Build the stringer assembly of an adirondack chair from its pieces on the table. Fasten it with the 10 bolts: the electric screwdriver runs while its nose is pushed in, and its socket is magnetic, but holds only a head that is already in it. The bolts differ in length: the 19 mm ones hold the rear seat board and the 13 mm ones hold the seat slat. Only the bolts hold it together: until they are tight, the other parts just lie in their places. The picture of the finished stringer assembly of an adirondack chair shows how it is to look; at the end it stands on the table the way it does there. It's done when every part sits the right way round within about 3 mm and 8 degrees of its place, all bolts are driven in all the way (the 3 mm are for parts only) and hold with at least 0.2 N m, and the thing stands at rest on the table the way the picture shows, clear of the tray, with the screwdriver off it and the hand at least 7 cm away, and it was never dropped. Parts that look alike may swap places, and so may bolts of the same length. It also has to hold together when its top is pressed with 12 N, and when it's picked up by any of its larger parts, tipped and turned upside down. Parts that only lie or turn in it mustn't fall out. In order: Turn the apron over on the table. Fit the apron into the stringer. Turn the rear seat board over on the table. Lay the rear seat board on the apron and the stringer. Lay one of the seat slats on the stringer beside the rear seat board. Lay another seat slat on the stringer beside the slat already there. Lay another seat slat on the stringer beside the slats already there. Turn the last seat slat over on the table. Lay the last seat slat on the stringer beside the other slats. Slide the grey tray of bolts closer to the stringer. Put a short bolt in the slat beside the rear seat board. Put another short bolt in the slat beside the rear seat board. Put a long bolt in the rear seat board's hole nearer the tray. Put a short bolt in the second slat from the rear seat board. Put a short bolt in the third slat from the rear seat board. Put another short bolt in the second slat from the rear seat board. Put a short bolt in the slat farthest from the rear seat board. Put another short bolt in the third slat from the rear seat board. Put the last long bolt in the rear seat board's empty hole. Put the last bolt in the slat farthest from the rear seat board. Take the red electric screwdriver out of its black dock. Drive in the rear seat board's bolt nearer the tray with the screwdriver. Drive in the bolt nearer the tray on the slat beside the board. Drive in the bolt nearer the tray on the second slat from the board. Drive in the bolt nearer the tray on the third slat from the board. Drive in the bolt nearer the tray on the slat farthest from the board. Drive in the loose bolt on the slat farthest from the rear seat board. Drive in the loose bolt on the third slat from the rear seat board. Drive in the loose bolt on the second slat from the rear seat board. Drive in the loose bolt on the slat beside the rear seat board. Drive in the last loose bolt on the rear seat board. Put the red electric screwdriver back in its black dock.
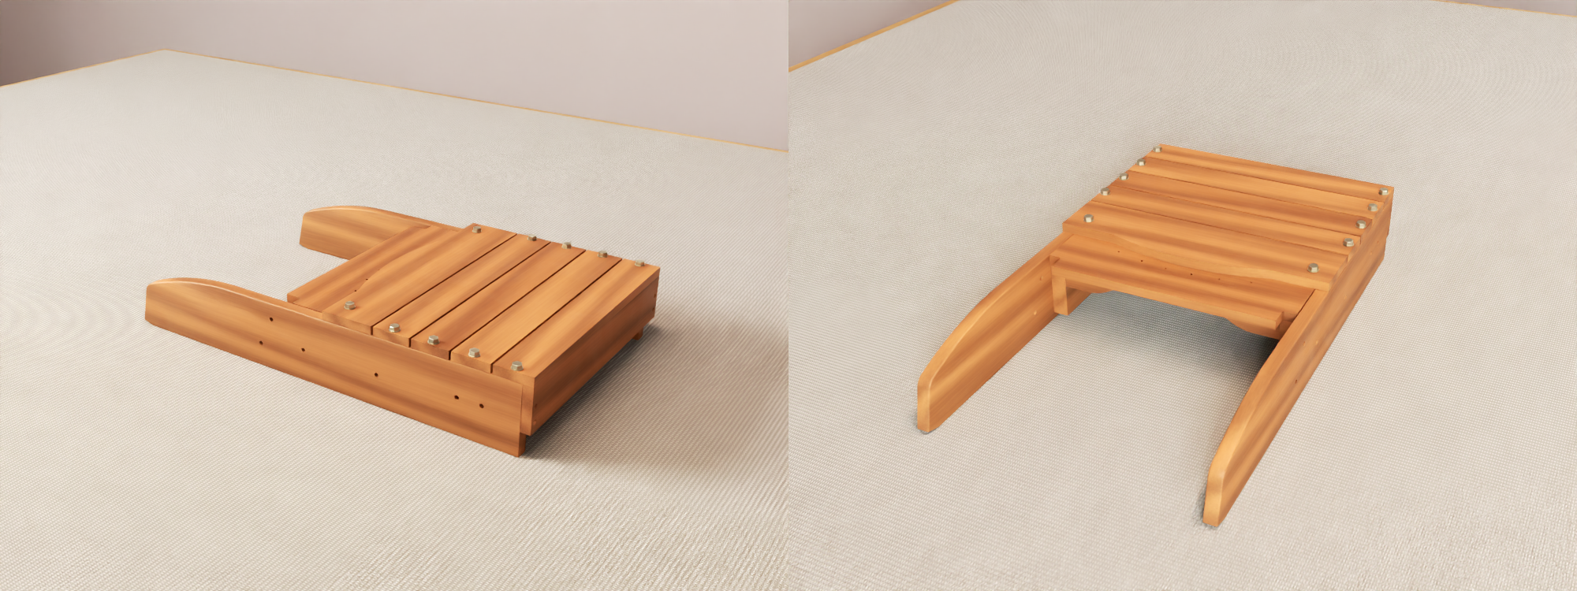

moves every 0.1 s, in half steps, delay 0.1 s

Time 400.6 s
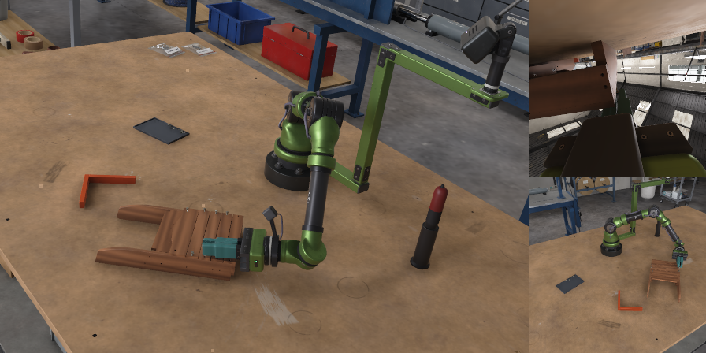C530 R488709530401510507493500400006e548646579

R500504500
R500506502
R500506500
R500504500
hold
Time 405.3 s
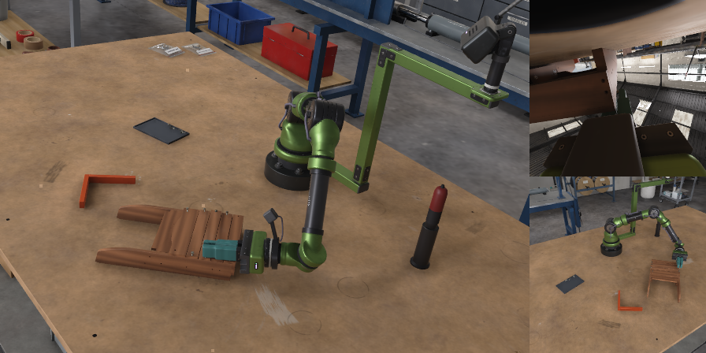C530 R488710530401509507493500400006e548647579

hold
R498506500
R498504500
R498502502
R497502504
hold
R498500502
R498500502
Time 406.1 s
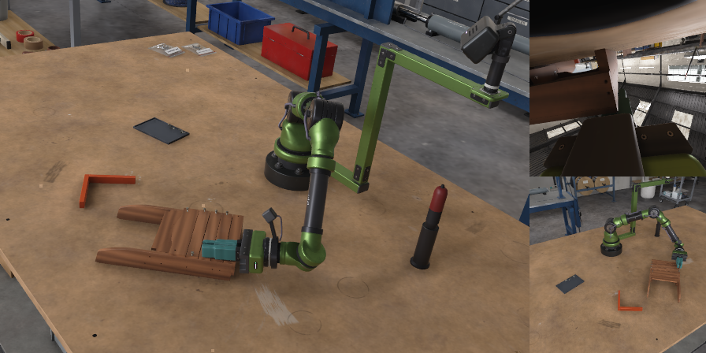C530 R488710530401510507493500400006e548647579

R498500500
R496500499
hold
R498498500
R498498498
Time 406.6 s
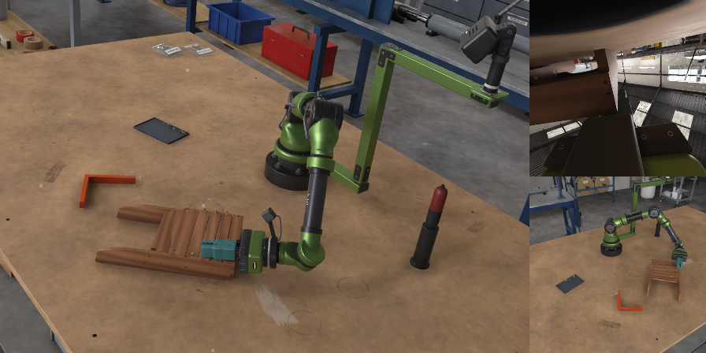C530 R487710530401510507493500400006e548647579

R499500496
R501500496
R503500496
R503500496
R503500494
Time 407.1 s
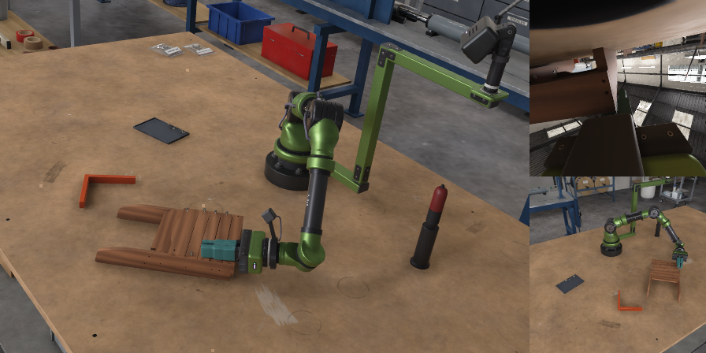C530 R487710529401510507493500400006e548647578

R505500495
hold
R504502501
hold
hold
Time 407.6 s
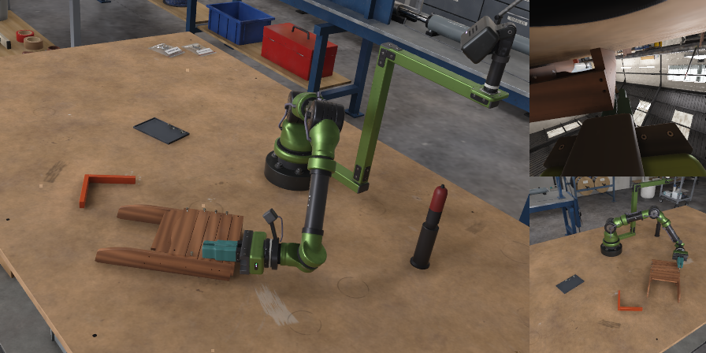C530 R488709529401509507493500400006e548647578

R502502502
R504502503
R504502503
R501502504
R501502504
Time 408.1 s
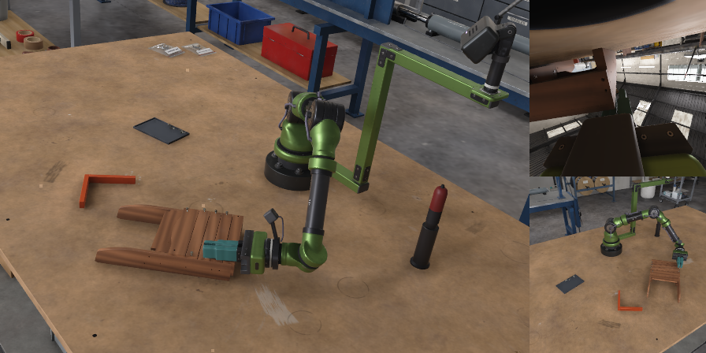C530 R488710529401509506494500400006e548647579

R499502504
R499502506
R497502506
hold
hold
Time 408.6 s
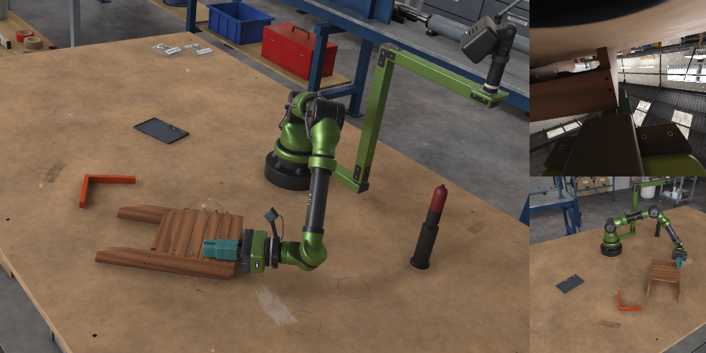C530 R488710530401510506494500400006e548647579

R496502501
R496504497
hold
R498506498
hold
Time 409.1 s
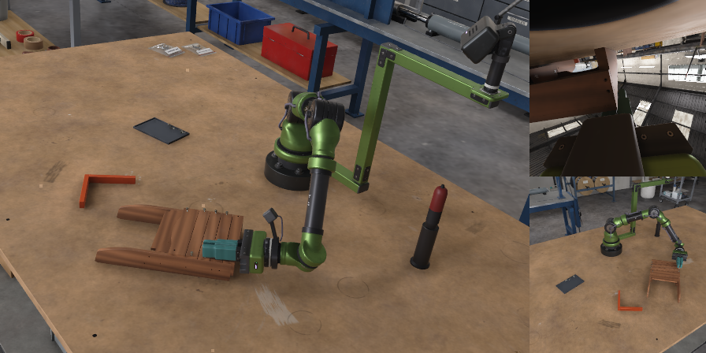C530 R488710530401509507493500400006e548647579

hold
hold
hold
hold
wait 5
R498502500
